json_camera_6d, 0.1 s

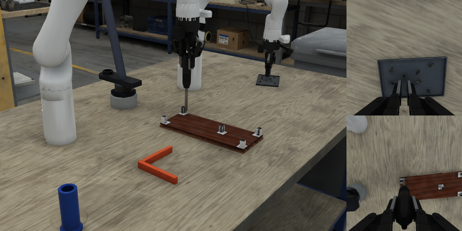R 46 -181 1394, 0 92 39, 73 27 -63, 28. L 421 -197 1869, -2 92 39, -31 36 -88, 10. Camera 571, 1 -92 -38
{"right": {"position": [0.046, -0.181, 1.394], "rotation": [0.685, -0.286, 0.670, 0.729, 0.268, -0.630], "gripper": 0.028}, "left": {"position": [0.421, -0.197, 1.869], "rotation": [0.950, 0.142, -0.279, -0.312, 0.360, -0.879], "gripper": 0.010}}

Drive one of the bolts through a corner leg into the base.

{"right": {"position": [0.045, -0.180, 1.395], "rotation": [0.684, -0.286, 0.671, 0.729, 0.267, -0.630], "gripper": 0.000}, "left": {"position": [0.421, -0.193, 1.871], "rotation": [0.950, 0.142, -0.279, -0.312, 0.359, -0.880], "gripper": 0.010}}
